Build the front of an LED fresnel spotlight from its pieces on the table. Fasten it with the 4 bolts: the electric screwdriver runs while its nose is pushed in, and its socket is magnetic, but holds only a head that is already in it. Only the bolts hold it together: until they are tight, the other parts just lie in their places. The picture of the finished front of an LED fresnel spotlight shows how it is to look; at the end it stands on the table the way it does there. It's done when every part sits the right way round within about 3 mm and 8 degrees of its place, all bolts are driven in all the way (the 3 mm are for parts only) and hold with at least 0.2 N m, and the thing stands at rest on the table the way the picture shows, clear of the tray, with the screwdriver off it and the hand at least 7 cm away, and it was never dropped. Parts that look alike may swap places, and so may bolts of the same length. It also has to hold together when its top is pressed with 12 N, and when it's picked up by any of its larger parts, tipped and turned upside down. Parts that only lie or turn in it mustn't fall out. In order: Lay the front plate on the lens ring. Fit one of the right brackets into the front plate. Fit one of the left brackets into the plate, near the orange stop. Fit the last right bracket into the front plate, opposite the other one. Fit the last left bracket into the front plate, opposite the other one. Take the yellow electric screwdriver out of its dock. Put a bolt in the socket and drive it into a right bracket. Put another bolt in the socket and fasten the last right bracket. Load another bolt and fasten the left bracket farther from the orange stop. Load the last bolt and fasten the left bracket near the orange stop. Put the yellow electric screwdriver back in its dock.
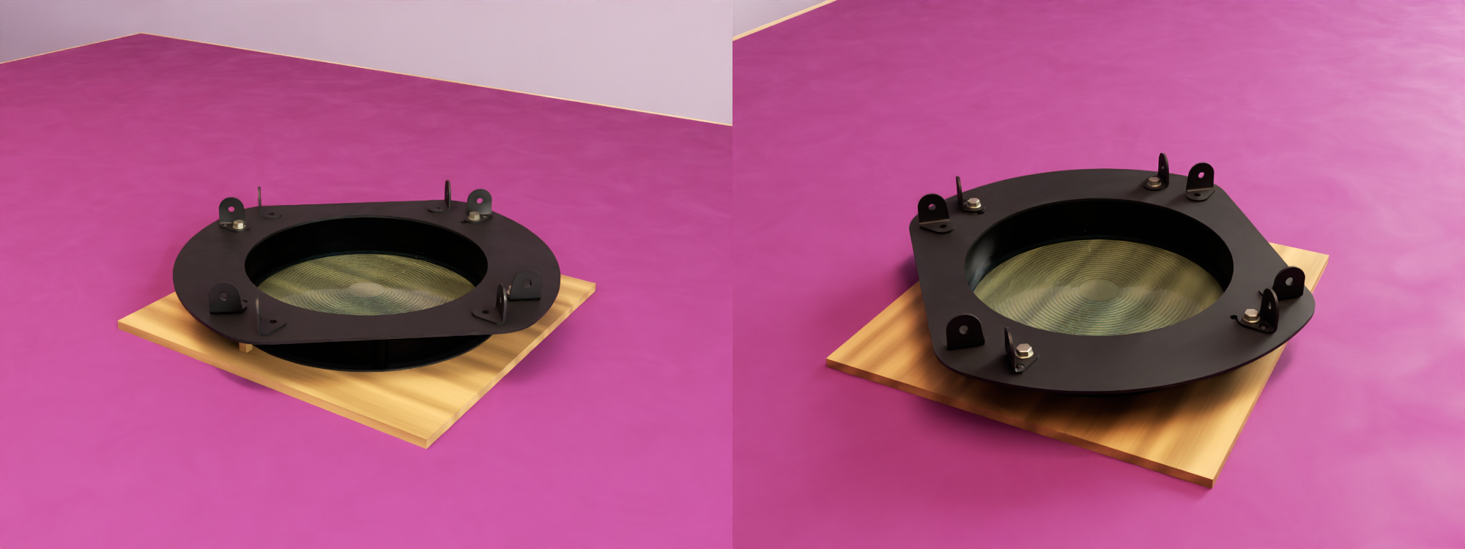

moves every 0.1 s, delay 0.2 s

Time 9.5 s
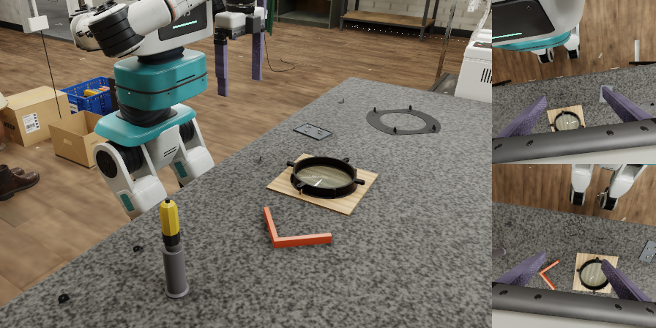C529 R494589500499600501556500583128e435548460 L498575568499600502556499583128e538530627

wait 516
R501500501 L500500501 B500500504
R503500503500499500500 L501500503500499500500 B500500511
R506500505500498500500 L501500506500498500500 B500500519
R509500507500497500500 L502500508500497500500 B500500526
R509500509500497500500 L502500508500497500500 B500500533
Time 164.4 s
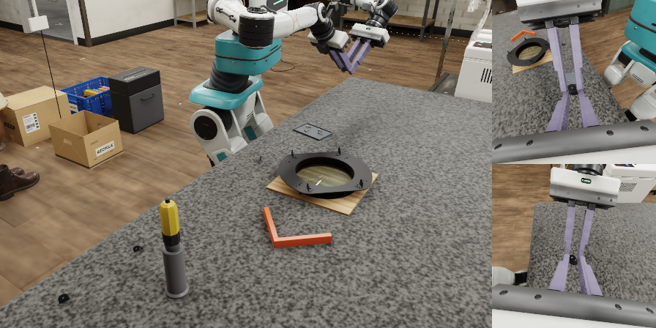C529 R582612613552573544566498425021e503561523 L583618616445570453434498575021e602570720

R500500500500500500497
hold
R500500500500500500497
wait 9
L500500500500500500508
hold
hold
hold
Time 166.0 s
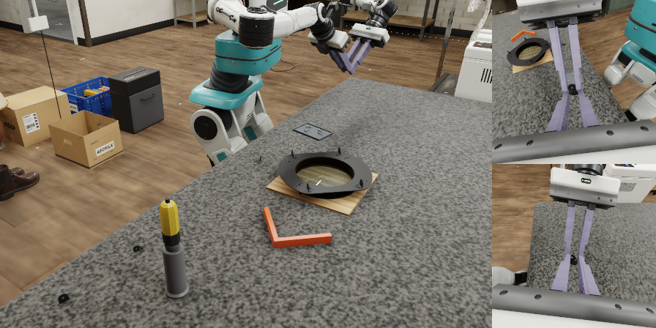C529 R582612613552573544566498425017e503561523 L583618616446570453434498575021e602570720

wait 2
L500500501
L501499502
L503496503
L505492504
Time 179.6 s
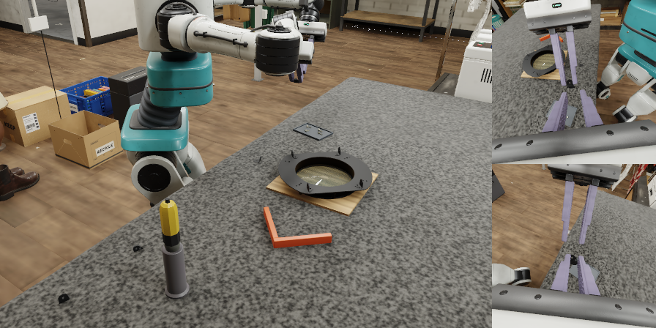C529 R539613581522576562595497469017e511560465 L538611595476570432405499532029e498566692

R518515452488495500500 L502495505
R521515450488495500500 L501497503
R522515450488494500500e489496491
R522516451488493500500 L500500500
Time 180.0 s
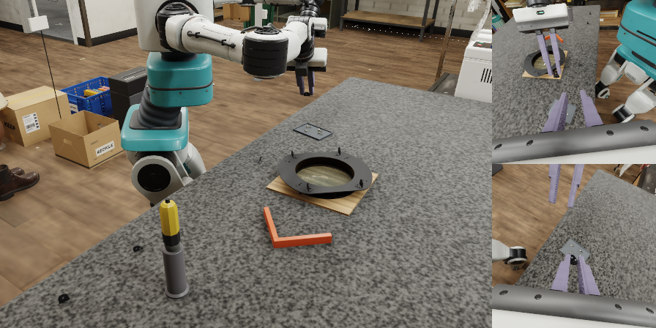C529 R547619562519584551597492477017e504559459 L539608598476570432405499532029e498565692

R522516451487494500500
R521516450487494501500
R521513451488494501500
R519512452488494501500
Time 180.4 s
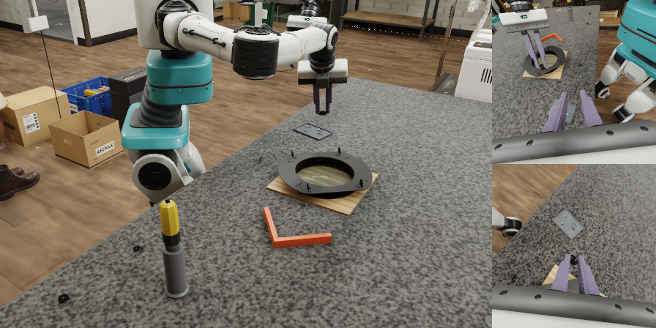C529 R557626541514592537599490488017e502559457 L539608598476570432405499532029e497564692

R519512453488493501500
R520513453488493502500
R519514453488493502500e507497506
R518514453488493502500 Le500503500
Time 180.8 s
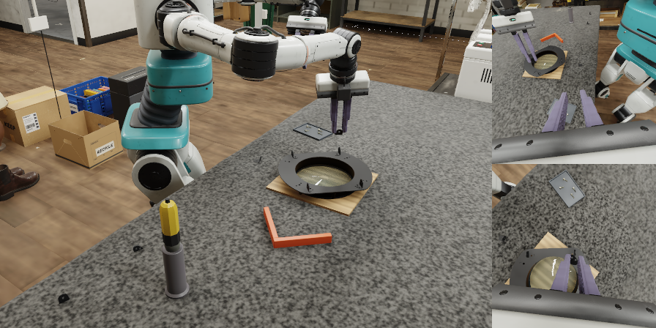C529 R565631520509597522600491500017e503559458 L539608598476570432405499532029e497564692

R516513455489494502500e507499506
R514512459490495502500 Le501505500
R513508467492495501500e507498506
R508508477494497501500 Le501503500
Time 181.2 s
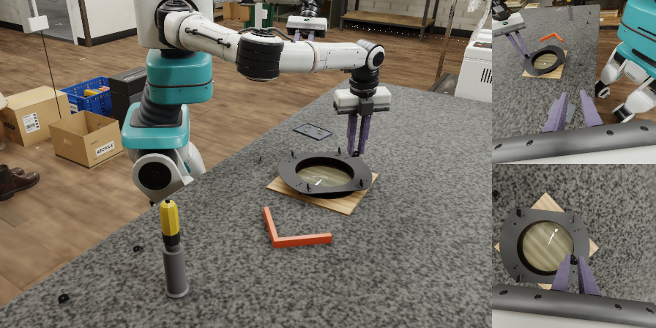C529 R573637500503600507599496511017e506560460 L539608598476570432405499532029e497564692

R506502487496498500500e504497503
R501503493
hold
L500501500
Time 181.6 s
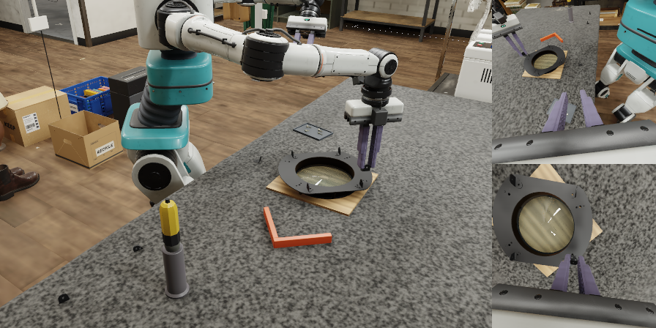C529 R576639492502600499599499516017e507559461 L539608598476570432405498532029e497564692

hold
hold
hold
hold
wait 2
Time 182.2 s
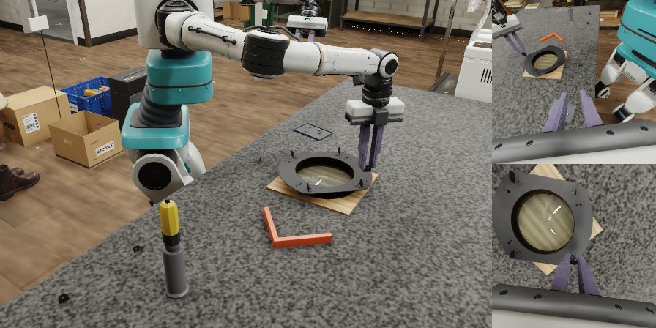C529 R576640491502600499599498516017e507559461 L539608598476570432405499532029e498564692

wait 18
R500502500501500500500
R500506501502501500500
R501510500503501500500
R501511500504500500500
R500511500503500500500
R500510501502500500500
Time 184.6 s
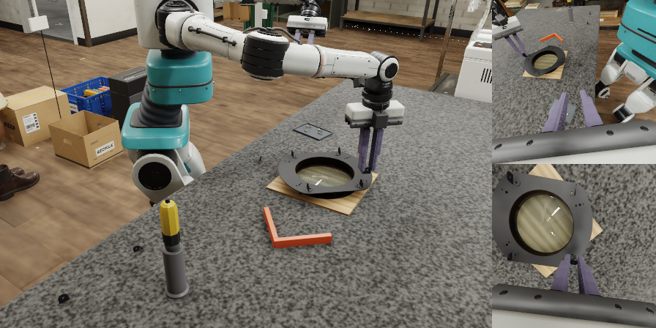C529 R576643492502600502599498515017e507561461 L539608598476570432405499532029e498564692

R500509501
R500506500
R500504499
R500503499
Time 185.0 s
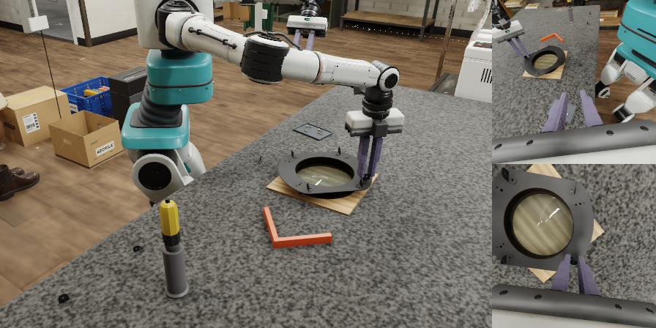C529 R576647492501600505599498515017e507563461 L539608598476570432405499532029e498564692

hold
R501503500
R501503500
hold
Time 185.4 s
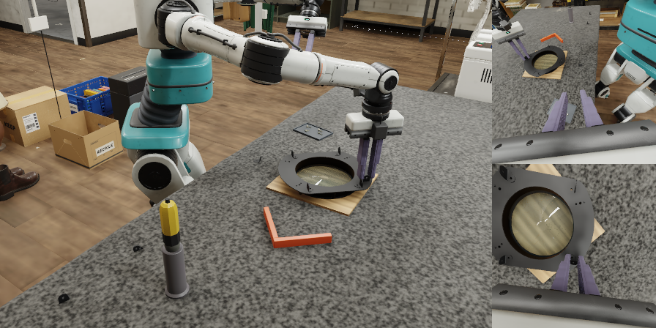C529 R576647491502600505599498515017e507563461 L539608598476570432405499532029e498564692

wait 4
R500501501500500500508
hold
hold
hold
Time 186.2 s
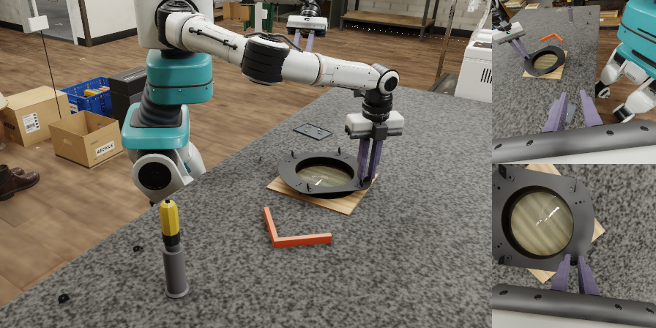C529 R576648491501600505599498515017e507563462 L539608598476570432405499532029e498564692

R500500500
R500497499
R500493499
R500489500
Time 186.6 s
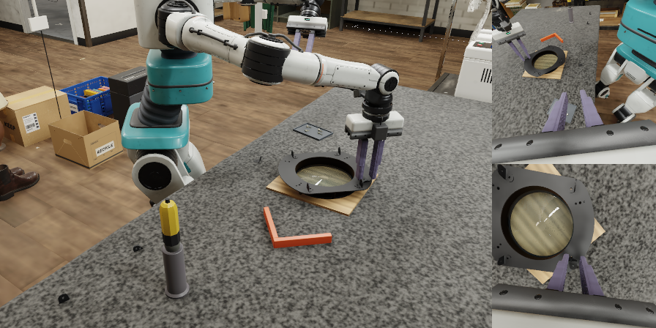C529 R576648492501600505599498515025e507563462 L539608598476570432405499532029e498564692

R501484500
R501479500
R501480500
R500484500
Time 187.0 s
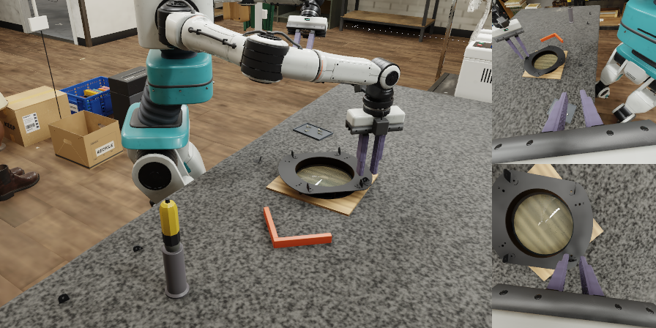C529 R576642491502600505599498515025e507561461 L539608598476570432405499532029e498564692

R499490500
hold
hold
hold
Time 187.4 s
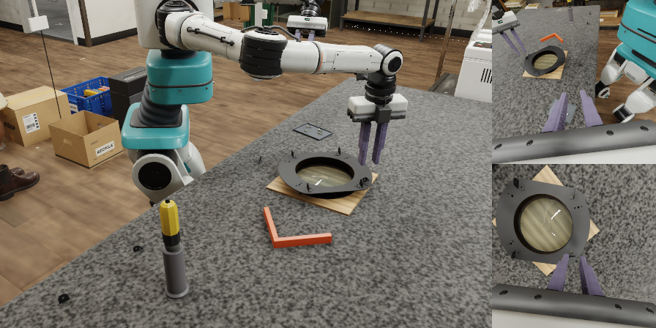C529 R576636491502600505599498515025e506559460 L539608598476570432405499532029e498564692

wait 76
R500501500500500500505
R499503499
R498506499499499500500
R498510500498497500497
